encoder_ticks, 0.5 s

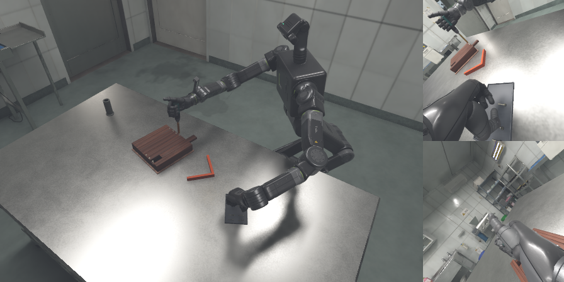R joints 71 -2 -54 64 22 -17 113, 690 193 248, 18 98 -1, 98 -18 3, 0, tips 65 95 80, 22 45 71, 5 44 71, -11 41 70, -29 46 72. L joints 49 71 -30 53 108 -91 -90, 438 581 22, 0 0 -100, -42 91 0, 2, tips 17 -34 106, 18 -59 108, 6 -43 74, -10 -41 66, -21 -39 59. Torso joints 190. Base. Camera 639 1269 1059, -9 -73 -68, -99 11 1
2860,2031,1438,2776,2294,1855,3337,0,65,95,80,22,45,71,5,44,71,-11,41,70,-29,46,72,2605,2856,1709,2652,3281,1012,1019,2,17,-34,106,18,-59,108,6,-43,74,-10,-41,66,-21,-39,59,190,0,0,2048

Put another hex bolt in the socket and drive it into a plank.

2859,2031,1436,2776,2291,1854,3333,0,64,95,80,22,45,69,5,45,69,-11,41,67,-29,46,71,2604,2856,1709,2652,3281,1012,1019,2,18,-34,107,18,-60,108,6,-44,73,-10,-41,66,-21,-39,59,190,0,0,2048
